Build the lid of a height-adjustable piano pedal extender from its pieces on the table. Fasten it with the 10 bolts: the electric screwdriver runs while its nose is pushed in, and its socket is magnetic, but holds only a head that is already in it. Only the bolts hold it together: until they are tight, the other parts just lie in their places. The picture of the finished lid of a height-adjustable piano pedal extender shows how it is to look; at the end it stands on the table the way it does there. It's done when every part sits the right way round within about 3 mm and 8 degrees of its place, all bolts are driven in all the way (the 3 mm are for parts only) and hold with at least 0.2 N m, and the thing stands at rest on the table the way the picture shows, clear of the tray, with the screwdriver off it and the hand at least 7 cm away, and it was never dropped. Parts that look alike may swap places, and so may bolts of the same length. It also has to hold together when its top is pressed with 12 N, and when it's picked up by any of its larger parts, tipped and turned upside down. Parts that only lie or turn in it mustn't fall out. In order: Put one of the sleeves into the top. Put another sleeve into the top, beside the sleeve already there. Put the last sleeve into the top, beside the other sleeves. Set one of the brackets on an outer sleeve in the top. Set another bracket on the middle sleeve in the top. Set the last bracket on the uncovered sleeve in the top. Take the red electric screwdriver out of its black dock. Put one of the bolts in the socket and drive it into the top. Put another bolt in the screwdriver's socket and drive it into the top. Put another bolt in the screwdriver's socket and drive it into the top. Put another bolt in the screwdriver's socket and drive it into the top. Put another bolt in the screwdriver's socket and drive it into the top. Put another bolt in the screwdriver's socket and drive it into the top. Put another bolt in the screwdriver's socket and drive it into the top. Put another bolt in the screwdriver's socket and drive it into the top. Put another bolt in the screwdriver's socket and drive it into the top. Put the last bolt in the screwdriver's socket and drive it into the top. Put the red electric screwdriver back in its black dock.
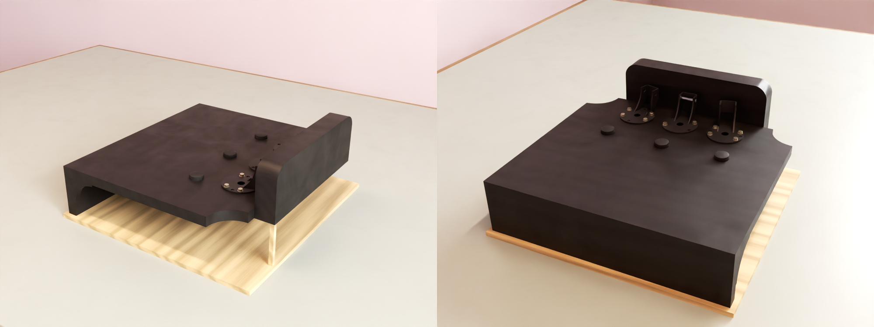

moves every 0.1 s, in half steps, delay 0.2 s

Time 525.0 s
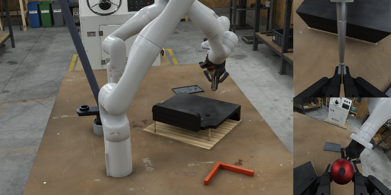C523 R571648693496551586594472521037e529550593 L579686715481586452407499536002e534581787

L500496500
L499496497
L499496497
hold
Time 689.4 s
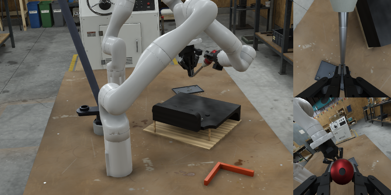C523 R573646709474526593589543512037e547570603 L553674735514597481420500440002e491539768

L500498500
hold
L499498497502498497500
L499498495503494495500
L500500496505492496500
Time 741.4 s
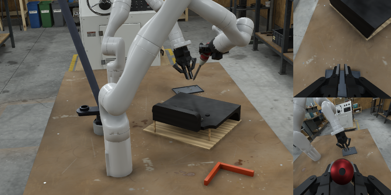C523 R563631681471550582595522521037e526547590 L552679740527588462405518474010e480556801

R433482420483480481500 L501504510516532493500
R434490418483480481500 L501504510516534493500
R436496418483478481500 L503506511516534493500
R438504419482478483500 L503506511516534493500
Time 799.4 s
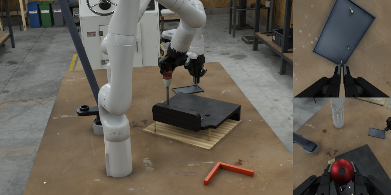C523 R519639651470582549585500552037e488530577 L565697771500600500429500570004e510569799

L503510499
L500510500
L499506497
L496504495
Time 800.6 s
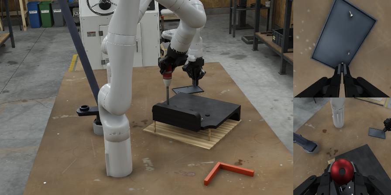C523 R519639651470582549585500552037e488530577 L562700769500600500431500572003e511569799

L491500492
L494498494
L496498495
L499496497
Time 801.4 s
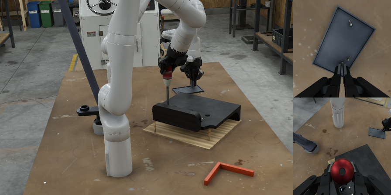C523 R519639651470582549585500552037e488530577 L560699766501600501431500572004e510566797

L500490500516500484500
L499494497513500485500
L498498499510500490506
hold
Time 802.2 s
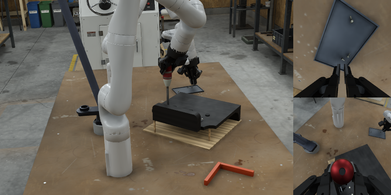C523 R519639651470582549585500552037e488530577 L560697766515598515431500572010e510555782

L501500498
hold
hold
hold
hold
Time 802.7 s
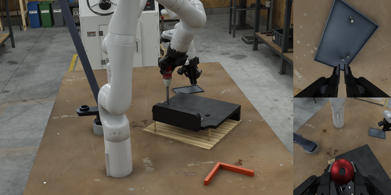C523 R519639651470582549585500552037e488530577 L560697766516597516431500572010e510555782

hold
hold
hold
hold
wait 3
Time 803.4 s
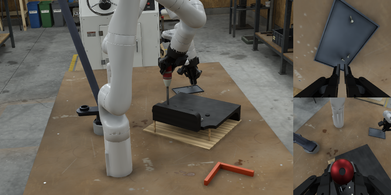C523 R519639651470582549585500552037e488530577 L560697766516597516431500572010e510555782

hold
hold
hold
hold
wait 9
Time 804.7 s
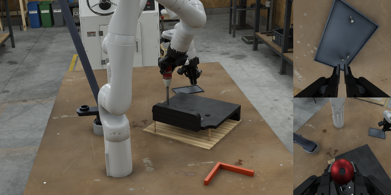C523 R519639651470582549585500552037e488530577 L560697766516597516431500572010e510555782

hold
hold
hold
hold
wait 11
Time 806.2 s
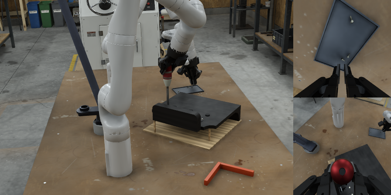C523 R519639651470582549585500552037e488530577 L560697766516597516431500572010e510555782

hold
hold
hold
hold
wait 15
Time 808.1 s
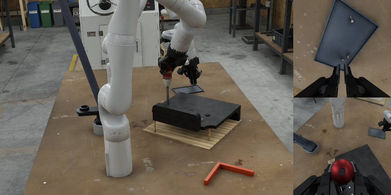C523 R519639651470582549585500552037e488530577 L560697766516597516431500572010e510555782

hold
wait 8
L500496500
L499490502500498500500
L499482502498490499500
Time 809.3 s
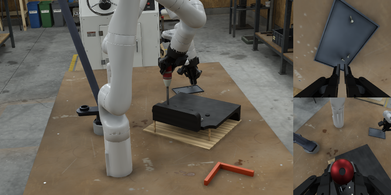C523 R519639651470582549585500552037e488530577 L560697766516597516431500572010e510555782

L500480500496482500500
L498482499495474497500e483492502
L495486497493468496500
L493488496493466496500
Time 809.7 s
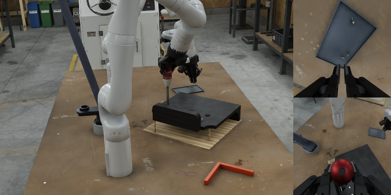C523 R519639651470582549585500552037e488530577 L560693766516598515426501567010e508553781

L495490497492464498500
L493492496492462498500
L492492493493462496500
L494494490493464496500
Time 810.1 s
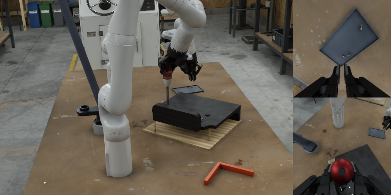C523 R519639651470582549585500552037e488530577 L559691765515598514412506547010e505551780

L493494492493464496500
L492494493492462498500
L491494492492464498500
L492494493493464496500
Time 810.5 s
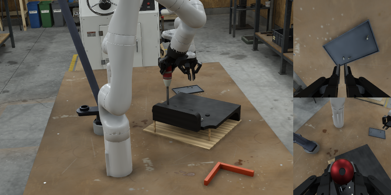C523 R519639651470582549585500552037e488530577 L557689764514598513403511520010e504549777

L490494494495462497500
L490496494494462499500
L491498492494464499500
L492498493495464497500
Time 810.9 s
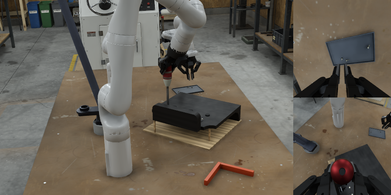C523 R519639651470582549585500552037e488530577 L555688762512599512401513491010e503546774

L491498492495462497500
L491496492494462499500
L489496496494462499497
L490496494495464497500
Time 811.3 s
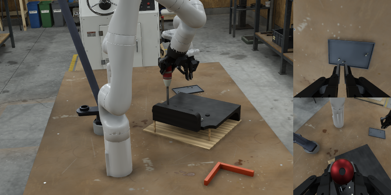C523 R519639651470582549585500552037e488530577 L553688761511599511408514464010e502545770

L489498491495464497500
L492498491494462499500
L492498491494462499500
L492498491494462499500
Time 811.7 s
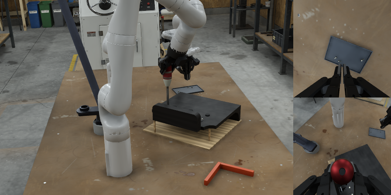C523 R519639651470582549585500552037e488530577 L551687759510599509422513439004e501543767

L489500491496464500500
L490500494496462500500e498496492
L491500492497462498500
L491500492497462498500
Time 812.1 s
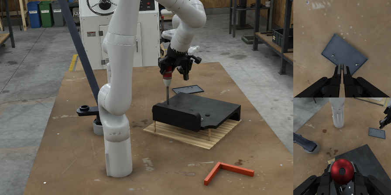C523 R519639651470582549585500552037e488530577 L549687757508599508442511419004e501542764

L490502494496464500500
L491502492496464500500
L489502491496462500500
L489500491496462500500
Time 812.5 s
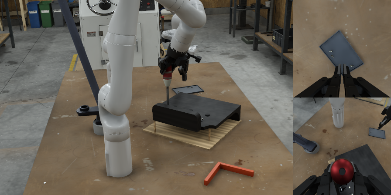C523 R519639651470582549585500552037e488530577 L547687756507600507468509406004e501541761

L491500492496462500500
L492500493497462498500
L490502494496462500500
L491502492497464501500
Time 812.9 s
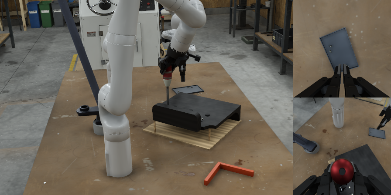C523 R519639651470582549585500552037e488530577 L545687754506600505496506400004e500540758

L491502492497464501500
L491502492497462501500
L488504493497462501500
L489504491497462501500
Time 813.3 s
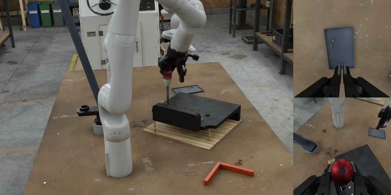C523 R519639651470582549585500552037e488530577 L543687753504600504523503403004e501539755

L490504494497462501500
L491504495497462501500
L489506496497462501500
L491506492497464501500
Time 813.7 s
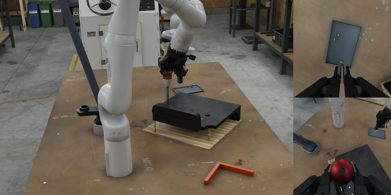C523 R519639651470582549585500552037e488530577 L540688751503600503550501413004e501539752

L491508492497464501500
L492508493497462501500
L491510495499462502500e511504497
L497512498499464502500
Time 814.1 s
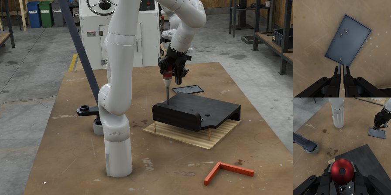C523 R519639651470582549585500552037e488530577 L538690750502600502572500431004e502539750

L498516496497470501500
L499518497497478501500
L498520499499484502500
L501520498
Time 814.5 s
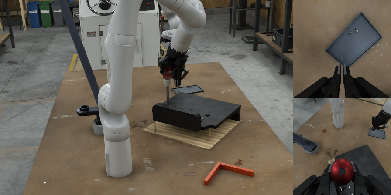C523 R519639651470582549585500552037e488530577 L537692749501600500588500452004e505540750

L501518498
L500512500
L499506502
hold
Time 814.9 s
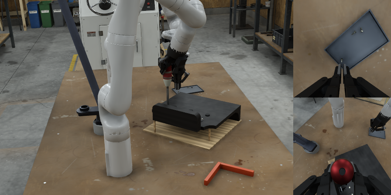C523 R519639651470582549585500552037e488530577 L537696749500600500591500459004e510543750

hold
hold
hold
hold
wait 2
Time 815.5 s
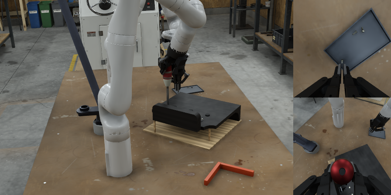C523 R519639651470582549585500552037e488530577 L537697749500600500591500458004e511543750

hold
hold
hold
hold
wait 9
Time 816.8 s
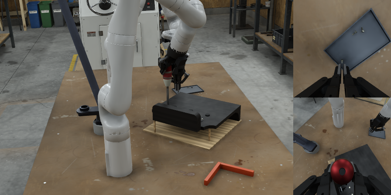C523 R519639651470582549585500552037e488530577 L537697749500600500591500458004e511543750

hold
hold
hold
hold
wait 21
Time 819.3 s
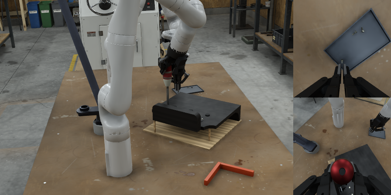C523 R519639651470582549585500552037e488530577 L537697749500600500591500458004e511543750

hold
hold
hold
hold
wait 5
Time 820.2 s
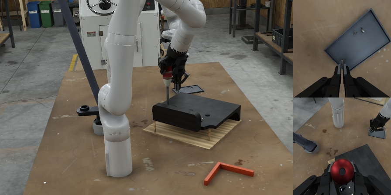C523 R519639651470582549585500552037e488530577 L537697749500600500591500458004e511543750

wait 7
L498502499
L499506497
L499510497
L500510500
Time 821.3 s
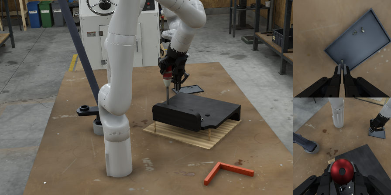C523 R519639651470582549585500552037e488530577 L537697749500600500591500458004e511543750

L500508500
L500506500
L502506501
L502504504
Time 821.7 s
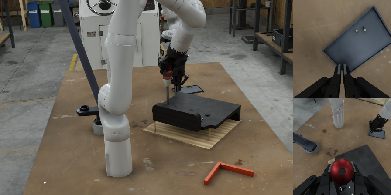C523 R519639651470582549585500552037e488530577 L537699749500600500591500458004e513544750

L504502509
L505500512
L504500514
L505500512
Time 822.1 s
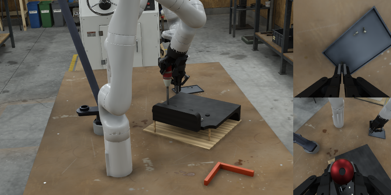C523 R519639651470582549585500552037e488530577 L538700750500600500591500458004e514545750

L505500512
L506500510
L506500510
L505500507
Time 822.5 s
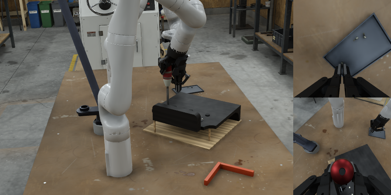C523 R519639651470582549585500552037e488530577 L539700752500600500591500458004e514545752

L502498504
L500494500497498501500
L500488500495498501500
L499486502491500504500
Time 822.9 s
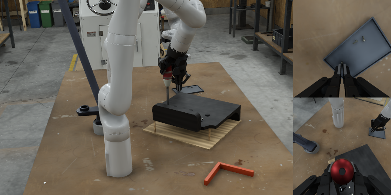C523 R519639651470582549585500552037e488530577 L539700754500600500591500458004e514546754

L501488498487502506500
L498492499487500506506
L500496500491500504500
L502500501495500501500
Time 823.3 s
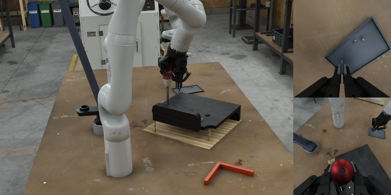C523 R519639651470582549585500552037e488530577 L539697753496600493591500458004e511545759

L502502501497500501500
hold
hold
hold
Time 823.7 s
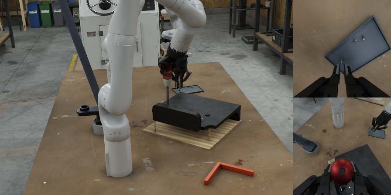C523 R519639651470582549585500552037e488530577 L539697754495599489591500459010e510546763

hold
hold
hold
hold
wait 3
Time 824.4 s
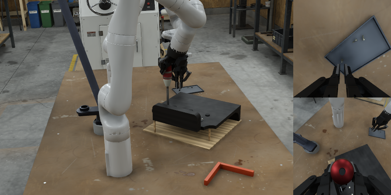C523 R519639651470582549585500552037e488530577 L539697754495599489591500459010e510546763

hold
hold
hold
hold
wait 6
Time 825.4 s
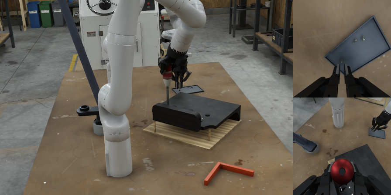C523 R519639651470582549585500552037e488530577 L539697754495599489591500459010e510546763

hold
hold
hold
hold
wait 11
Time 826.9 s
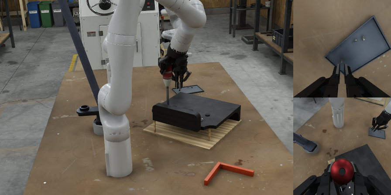C523 R519639651470582549585500552037e488530577 L539697754495599489591500459010e510546763

hold
hold
hold
hold
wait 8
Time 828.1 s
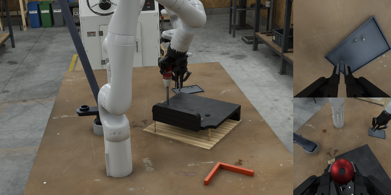C523 R519639651470582549585500552037e488530577 L539697754495599489591500459010e510546763

hold
hold
hold
hold
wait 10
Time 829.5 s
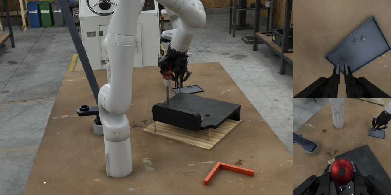C523 R519639651470582549585500552037e488530577 L539697754495599489591500459010e510546763

hold
hold
hold
hold
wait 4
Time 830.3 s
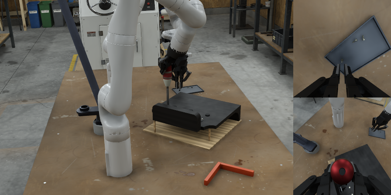C523 R519639651470582549585500552037e488530577 L539697754495599489591500459010e510546763

hold
hold
hold
hold
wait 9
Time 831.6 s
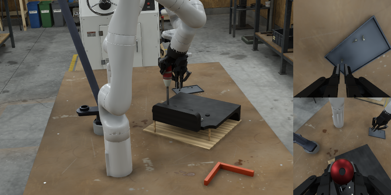C523 R519639651470582549585500552037e488530577 L539697754495599489591500459010e510546763

hold
hold
hold
hold
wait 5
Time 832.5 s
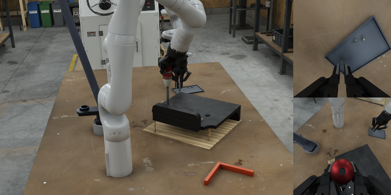C523 R519639651470582549585500552037e488530577 L539697754495599489591500459010e510546763

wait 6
R501500498
R501502498
R501504498
R501504498
R500504500
